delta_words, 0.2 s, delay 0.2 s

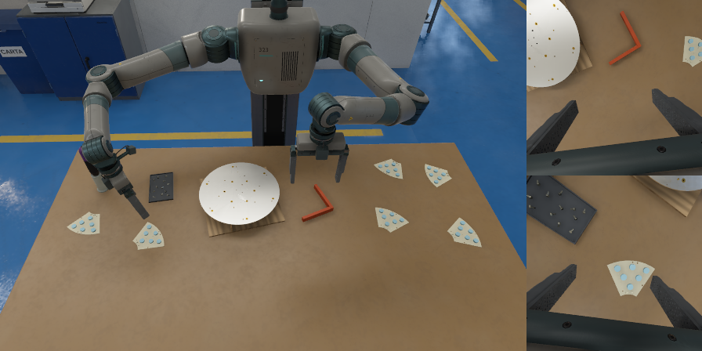R -445 995 772, 22 97 -4, 57 -16 -81, 128. L 157 815 732, 0 100 0, 100 0 3, 128. Base. Camera 1109, 0 74 67, 100 0 0

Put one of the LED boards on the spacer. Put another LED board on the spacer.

R right 16 up 5 near 40 tipaway 2 ccw 1 tipleft 7 L up 1 B500500500
